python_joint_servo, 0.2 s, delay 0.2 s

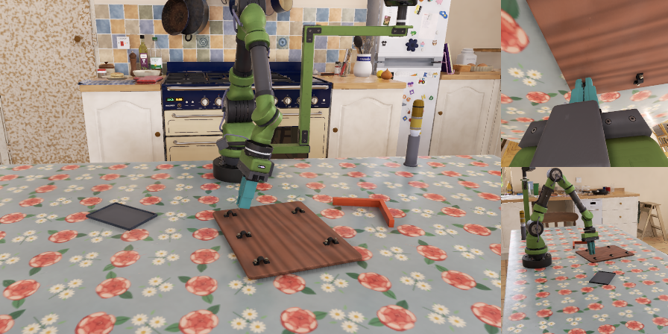R joints -9 20 -1 128 -37 40 -82, 331 -10 41, 6 -25 -97, 98 22 0, 6. Camera 1259 -83 433, -95 9 -31, 9 100 1
arm.servo_j([-0.160, 0.346, -0.022, 2.229, -0.644, 0.690, -1.436])
arm.gripper.move(0.006)

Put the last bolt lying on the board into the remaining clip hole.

arm.servo_j([-0.141, 0.367, -0.032, 2.227, -0.647, 0.660, -1.440])
arm.gripper.move(0.000)
